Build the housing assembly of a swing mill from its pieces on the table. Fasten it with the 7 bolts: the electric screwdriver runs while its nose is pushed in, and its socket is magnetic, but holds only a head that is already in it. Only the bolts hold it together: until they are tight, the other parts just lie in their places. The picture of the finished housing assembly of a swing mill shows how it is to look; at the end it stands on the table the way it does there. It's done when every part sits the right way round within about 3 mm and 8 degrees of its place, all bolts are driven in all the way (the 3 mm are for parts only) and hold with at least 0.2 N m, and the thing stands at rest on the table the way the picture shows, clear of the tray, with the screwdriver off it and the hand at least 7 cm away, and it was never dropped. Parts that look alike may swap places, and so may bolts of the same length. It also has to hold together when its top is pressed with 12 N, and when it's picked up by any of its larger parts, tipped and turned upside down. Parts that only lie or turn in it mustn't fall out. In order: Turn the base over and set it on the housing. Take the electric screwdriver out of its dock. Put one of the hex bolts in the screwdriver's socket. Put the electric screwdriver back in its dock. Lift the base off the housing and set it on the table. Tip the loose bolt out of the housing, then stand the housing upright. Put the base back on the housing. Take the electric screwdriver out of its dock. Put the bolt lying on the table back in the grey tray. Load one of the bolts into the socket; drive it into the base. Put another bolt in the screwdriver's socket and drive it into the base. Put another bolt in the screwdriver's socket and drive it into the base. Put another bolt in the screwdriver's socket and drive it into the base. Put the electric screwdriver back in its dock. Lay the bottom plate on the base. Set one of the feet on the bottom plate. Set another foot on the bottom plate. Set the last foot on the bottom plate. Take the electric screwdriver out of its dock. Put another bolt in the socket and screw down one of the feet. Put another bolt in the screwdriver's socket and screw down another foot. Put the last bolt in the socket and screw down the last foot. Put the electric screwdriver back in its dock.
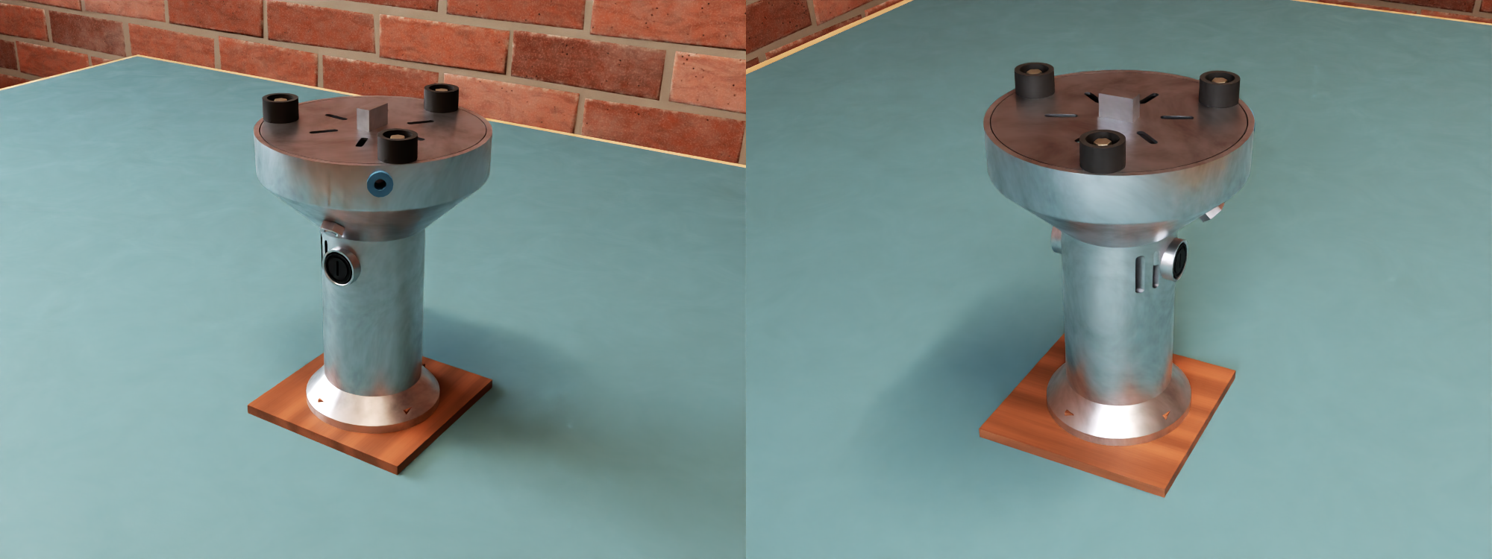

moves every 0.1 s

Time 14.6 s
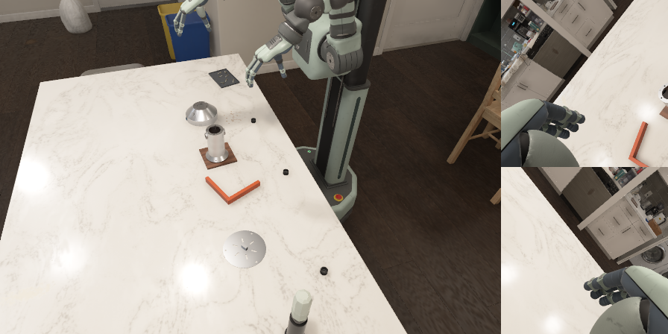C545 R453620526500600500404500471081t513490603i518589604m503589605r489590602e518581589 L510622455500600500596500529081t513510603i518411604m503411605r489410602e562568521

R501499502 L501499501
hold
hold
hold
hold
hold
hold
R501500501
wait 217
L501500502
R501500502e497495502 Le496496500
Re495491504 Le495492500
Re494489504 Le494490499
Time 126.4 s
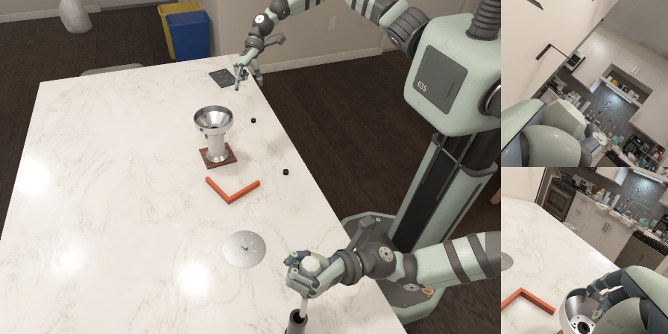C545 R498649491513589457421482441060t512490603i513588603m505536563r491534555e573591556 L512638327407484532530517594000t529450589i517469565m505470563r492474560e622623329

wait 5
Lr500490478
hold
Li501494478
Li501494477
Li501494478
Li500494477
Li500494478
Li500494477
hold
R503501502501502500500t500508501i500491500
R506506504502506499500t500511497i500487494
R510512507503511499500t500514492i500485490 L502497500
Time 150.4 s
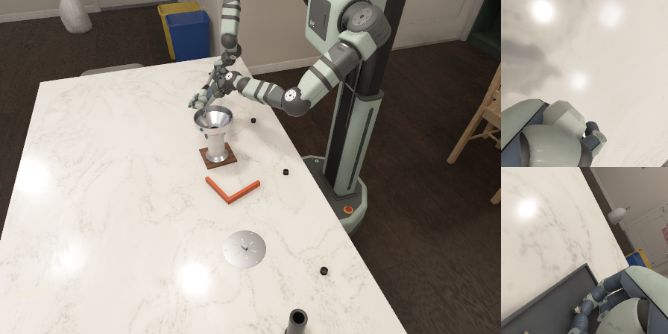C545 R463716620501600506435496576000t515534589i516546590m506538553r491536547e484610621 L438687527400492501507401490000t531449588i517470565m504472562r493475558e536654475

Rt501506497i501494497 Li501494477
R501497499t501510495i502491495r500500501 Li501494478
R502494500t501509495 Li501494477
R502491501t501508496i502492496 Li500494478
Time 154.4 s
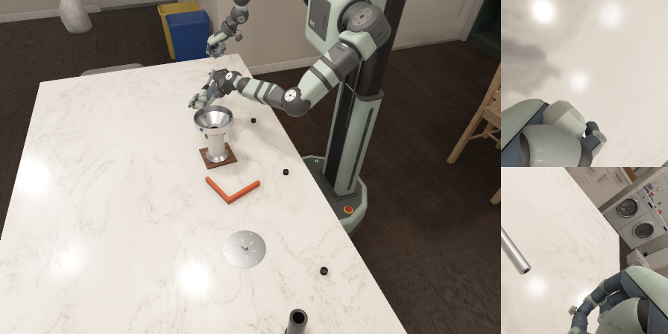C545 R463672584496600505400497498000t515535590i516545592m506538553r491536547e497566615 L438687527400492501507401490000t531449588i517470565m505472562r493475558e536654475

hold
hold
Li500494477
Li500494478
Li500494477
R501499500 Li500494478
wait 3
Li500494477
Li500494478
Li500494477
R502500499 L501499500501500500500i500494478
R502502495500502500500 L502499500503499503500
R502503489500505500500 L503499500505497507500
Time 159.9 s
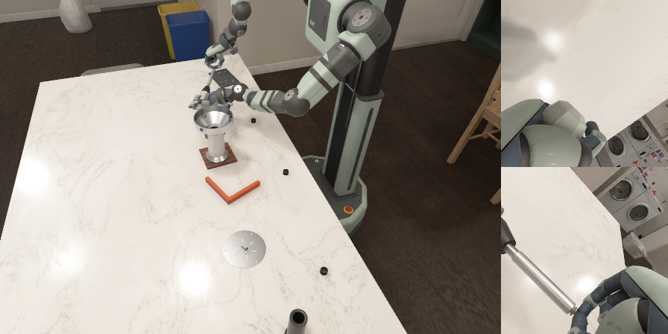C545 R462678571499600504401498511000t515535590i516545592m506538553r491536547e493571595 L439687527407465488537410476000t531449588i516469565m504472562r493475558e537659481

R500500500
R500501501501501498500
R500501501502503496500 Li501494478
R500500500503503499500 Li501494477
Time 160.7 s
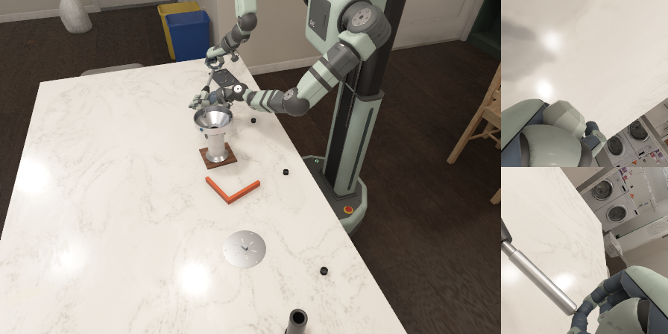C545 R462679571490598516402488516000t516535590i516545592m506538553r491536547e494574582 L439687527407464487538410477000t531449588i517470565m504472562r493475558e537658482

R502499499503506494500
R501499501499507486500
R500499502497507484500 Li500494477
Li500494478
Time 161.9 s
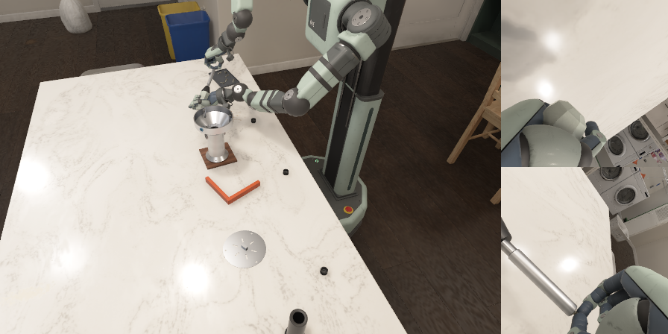C545 R462678571502598519403498523000t515535590i516545592m506538553r491536547e494573584 L439687527407465488537410477000t531449588i517469565m505472562r493476558e537658481

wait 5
Lt497487493
hold
Li501494477
Lt497489493i501494478m500492481
Li501494477
Li500494478
Lt498487492i500494477
Li500494478
Rt501507496i502491494 Li500494477
Rt500502499i500497499 Lt497489494i500494478
Rt500499500i500501500 Li500494477
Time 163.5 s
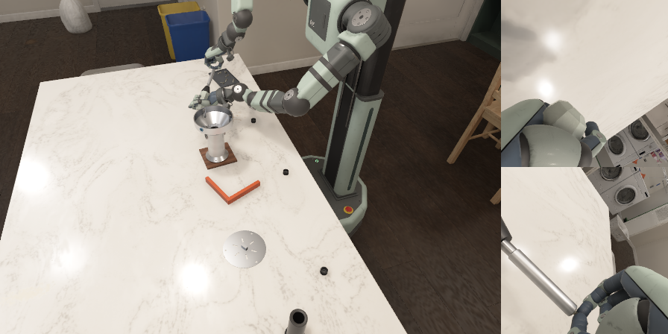C545 R462678571502598519403498523000t515535590i516545592m506538553r491536547e494573584 L439687527407465488537410476000t531449588i517469565m504472562r492476558e537658481

Li500494478m501492481
Rt500499500i500501500
Rt500498500i500501500
Rt500496500i499504500
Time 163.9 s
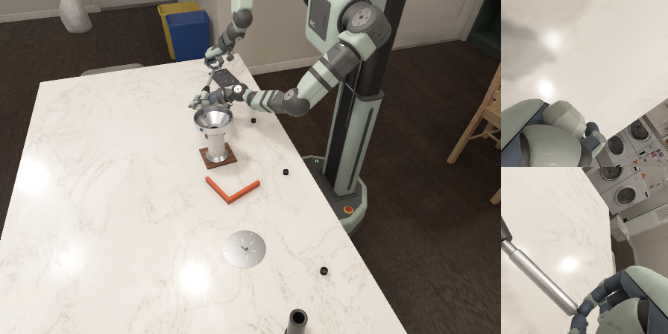C545 R462678571502598519403498523000t515534590i516546592m506538553r491536547e494573584 L439687527407465488537410476000t530450588i516469565m505472562r492476558e537658481

Rt500492500i499508500m500499503r500499503
Ri499508499m500499506r500499504 Lt498489493i501494477
Rt499496500i499504500m500498506r500500505 Li501494478
Ri500501500m500499506r500499505 Li501494477r500488479
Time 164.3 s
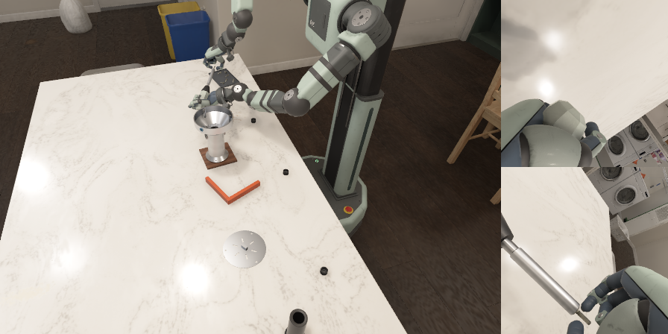C545 R462678571502598519403498523006t515527590i515554591m506537556r491535550e494573584 L439687527407465487537410476000t530450588i517469565m505472562r492476558e537658481

Ri500499500m499500504r500499504 Li500494478
Rr500499503 Li500494477
Ri500499500m500501502 Li500494478
Rr500500501
hold
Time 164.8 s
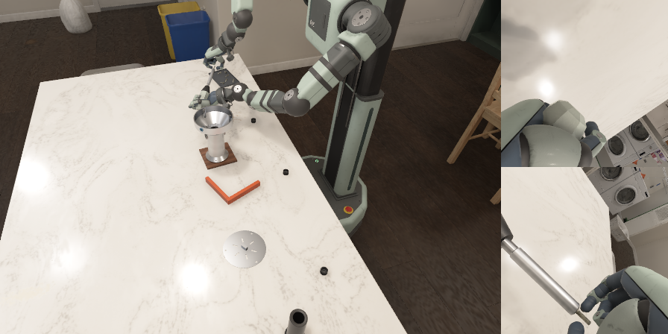C545 R462678571502598519403498523006t514526590i515553592m506537562r491534555e494573584 L439687527407465487537410476000t531450588i517469565m504472562r493476558e537658481

hold
Lt498489494
hold
hold
hold
hold
hold
hold
hold
hold
hold
Lr499489479
Lm500492481
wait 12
Lm501492481
hold
hold
Lt498489493
hold
hold
R501498501 L501498498
R501494501 L499498491
R502489500 L498496484499500500500
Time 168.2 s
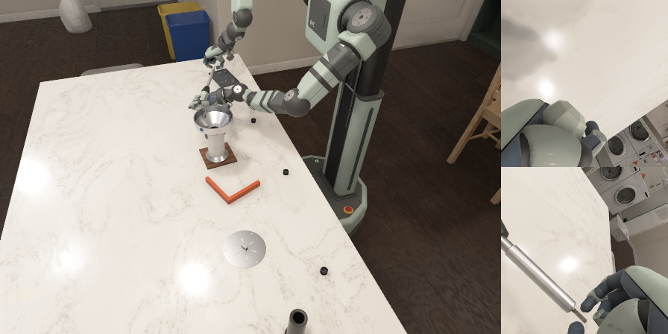C545 R462678571502598519403498523006t514526590i515553592m506537562r491534555e494572584 L439687526407465487537410476000t531449587i517469565m505472562r493476558e537658480

R503483499 L502491479496501502500
R504479497 L509484478492502504500
R507479489498497501500 L521476482486503507500i499494477
R510482480497493501500 L531469488482503510500i499494478
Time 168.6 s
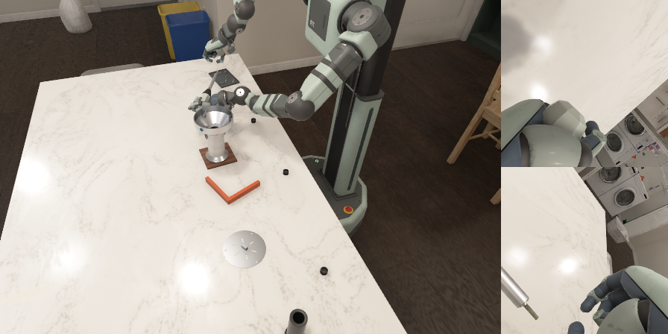C545 R464670569501598517402497521006t514526590i515553592m506537562r491534555e498566586 L443681517409458495542410487000t531449587i517469565m505472562r493476558e539655470

R512485474496491502500 L532465490480504512500
R512487472495490502500e506494498 L529463490479504512500i500494478e506489479
R512488471495489502500 L526463487477504513500
R513489471495489501500 L524462485476504514500
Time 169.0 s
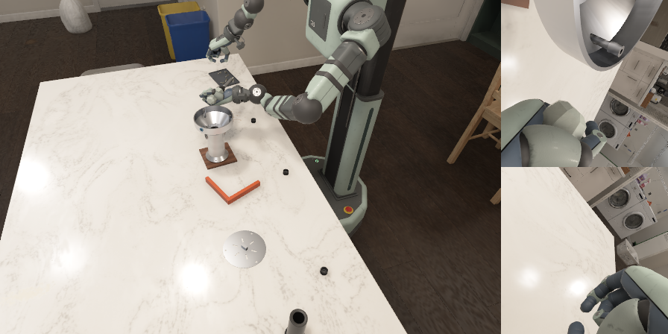C545 R468664556496599511400496506006t514526590i515553592m506537562r491534555e501562584 L456665512419444517558419512000t531449587i516469565m505472562r493476558e542649459

R514489471495490501500 L521460485477504514500
R515489473495490502500 L518460485477504513500
R515489473494489502500 L515460483476505513500
R514488473494489502500 L512462482477505513500
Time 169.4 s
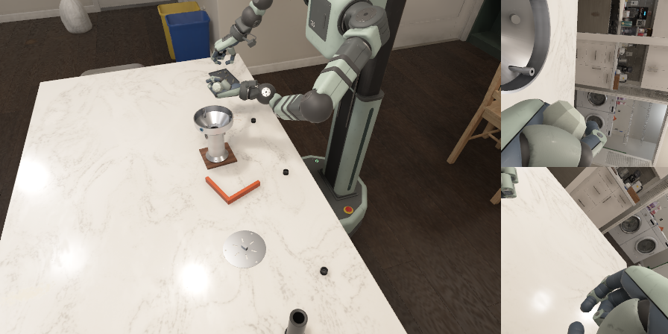C545 R474660545493600503400494492006t514526590i515553592m506537562r491534555e505559582 L464650507431440540572438532000t531449587i516469565m505472562r493476558e546638447

R513489472495489501500 L510462481477505514500
R512490472495489501500 L507463480476505514500i501494478
R512488472495490502500 L504464480476504513500
R513486472494490502500 L501464480477504513500
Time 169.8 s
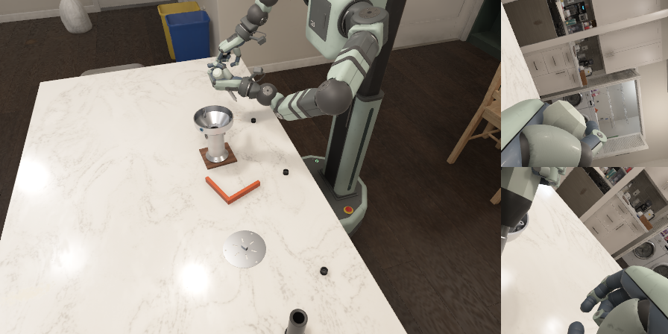C545 R480654530491599493404490475006t514526590i515553592m506537562r491534555e508557580 L468632497448449568585473544000t531449587i517469565m505472562r493476558e554624437

R513487473494490502500e500500500 L497463480476505513500m500491482r500488480
R512488476495491501500 L493464479476505512500
R511490479496491501500 L489468477477504512500
R509491481496492501500 L489479479479503511500r499488480e505487497
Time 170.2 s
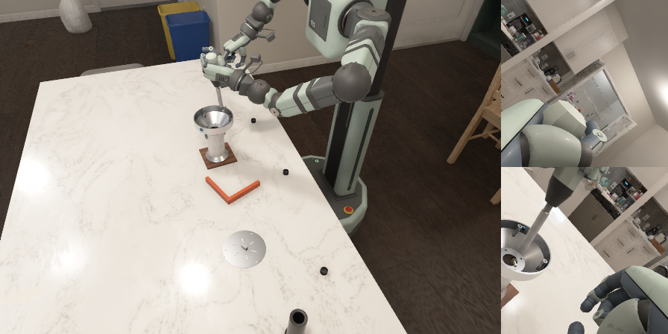C545 R484650519491599486408486463006t514526590i515553592m506537562r491534555e509556580 L467619489461465585590502543000t531449587i517469565m505472562r493476558e561611432

R508492483496493501500e500501498 L493502488487502507500
R507492485497494501500 L497521497494501503500e492512504
R506493488498495501500 L500524502t497489494
R506496491498496500500 L501523501i500494478
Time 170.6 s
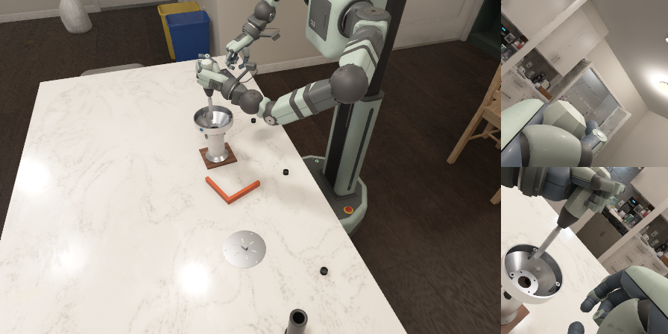C545 R488646510491598480413483454006t514526590i515553592m506537562r491534555e509556579 L464624485466476591591517538000t531449587i517469565m504473562r493476558e559614433

R505496493498497501500 L502515501
R504497495498498501500 L502511503
L502504502499500500500r499488481
hold
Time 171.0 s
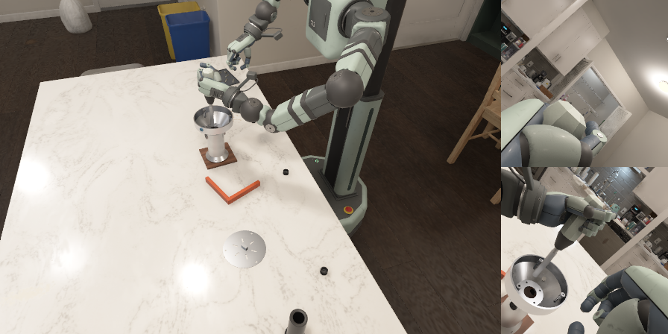C545 R489645507491597477415481452006t514526590i515553592m506537562r491534555e510556578 L464630484466476591591517538000t531449588i517469565m504472562r493476558e558617434

Lt497487492
hold
Lt497489494
hold
hold
hold
hold
hold
R501499501
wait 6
Lm501491482
hold
Lr500488482
Lt498489493
hold
hold
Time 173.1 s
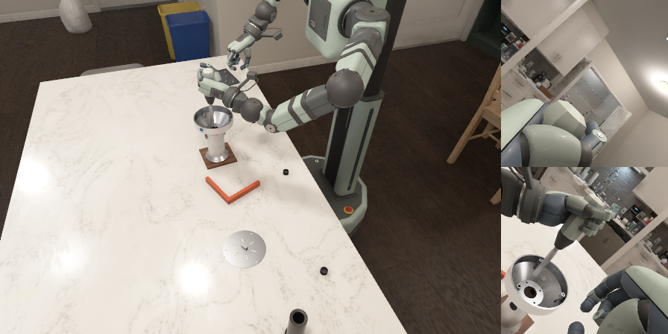C545 R489645507491597477415481452006t514526590i515553592m506537562r491534555e510556578 L464630484466476591591517538000t531449588i517469565m505472562r493476558e558617434

L501500501
L502501500
L502502500r499488482
L502502501
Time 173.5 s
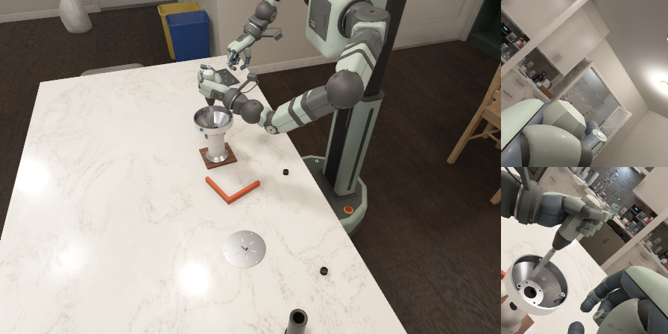C545 R489645507491597477415481452006t514526590i515553592m506537562r491534555e510556578 L464631484466476591591517539000t531449587i517469565m505472562r493476558e558617434

L501501502
L501501502
L501501502
L501501501
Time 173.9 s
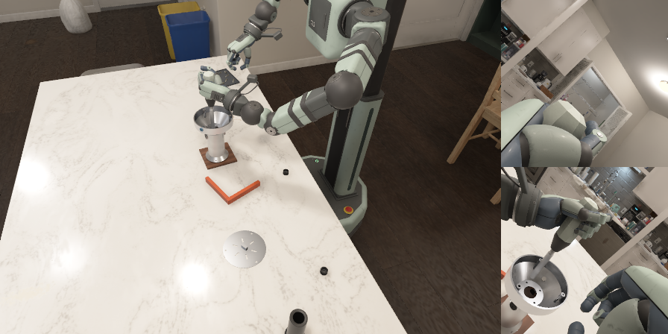C545 R489645507491597477415481452006t514526590i515553592m506537562r491534555e510556578 L464632484466476591591517539000t531449587i517469565m505472562r493476558e558618434

L501501501
hold
hold
L501499502t497489494
L501500502m500491482
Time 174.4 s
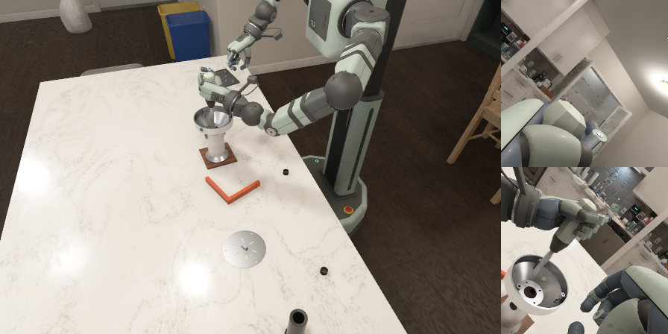C545 R489645507491597477415481452006t514526590i515553592m506537562r491534555e510556578 L464633484466476591591517539000t531449587i517469565m505472562r493476558e557618434

hold
L501500501
L502500501
L502500502r498488482
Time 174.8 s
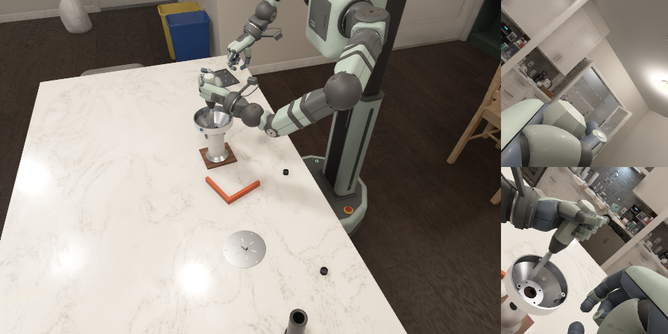C545 R489645507491597477415481452006t514526590i515553592m506537562r491534555e510556578 L465634484466476591591517538000t531449588i517469565m504472562r493476558e557619434

L502500502
L501501502
L500501502r499488482
L500500502
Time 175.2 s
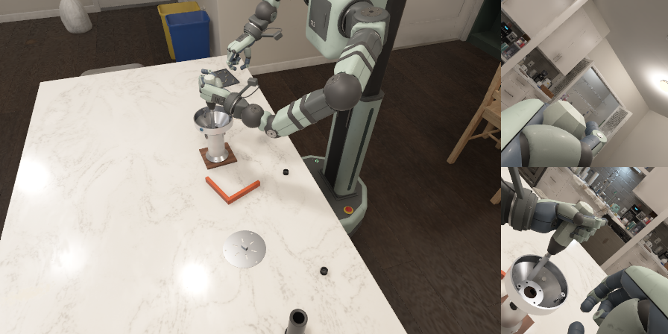C545 R489645507491597477415481452006t514526590i515553592m506537562r491534555e510556578 L465635484466476591591517539000t531449588i517469565m504472562r492476558e557619435

L501500501
L501501501
L501501501
L502500502
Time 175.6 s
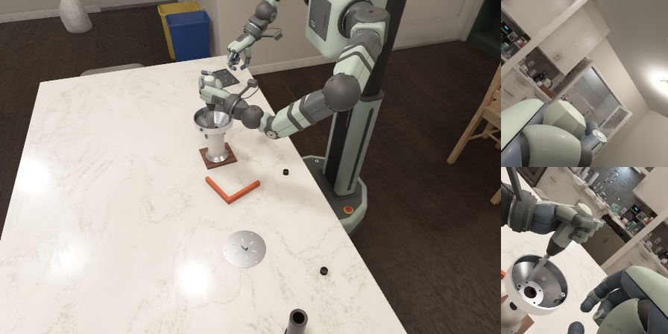C545 R489645507491597477415481452006t514526590i515553592m506537562r491534555e510556578 L465636484466476591591517538000t531449588i517469565m504472562r492476558e557620435

L502500502r500488482
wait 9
Lr499488482
hold
hold
hold
hold
Lm501491482
hold
hold
hold
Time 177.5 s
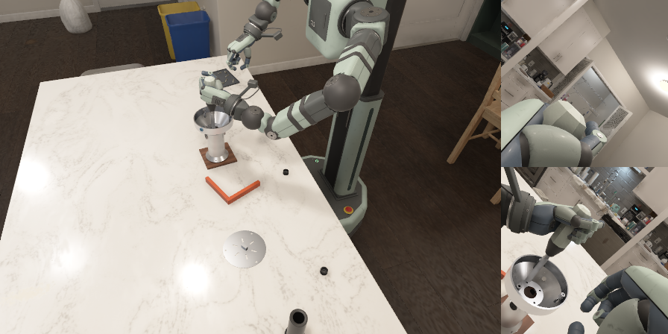C545 R489645507491597477415481452006t514526590i515553592m506537562r491534555e510556578 L465636484466476591591517539000t531449588i517469565m505472562r493476558e557620435

L501501502
L501503502
L500504501
L500504501
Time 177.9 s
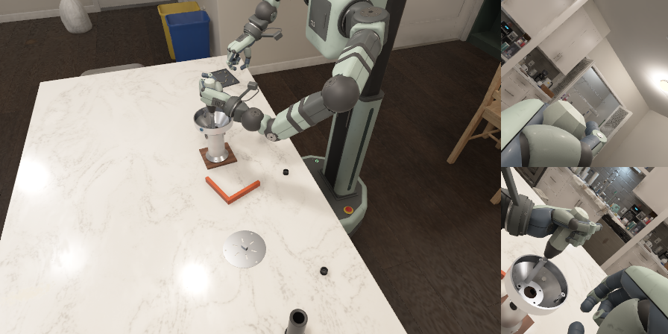C545 R489645507491597477415481452006t514526590i515553592m506537562r491534555e510556578 L465638484466476591591517538000t531449588i517469565m505472562r493476558e556621435

L501505502
L501505502
L501505501
L501505501
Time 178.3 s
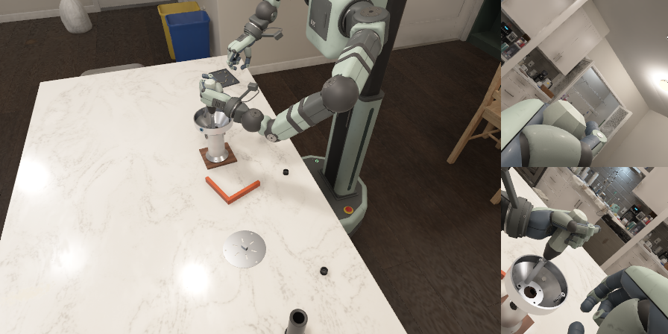C545 R489645507491597477415481452006t514526590i515553592m506537562r491534555e510556578 L465639484466477591591518538000t531449588i517469565m505472562r493476558e556622436

hold
hold
L500505500
Lm500491482
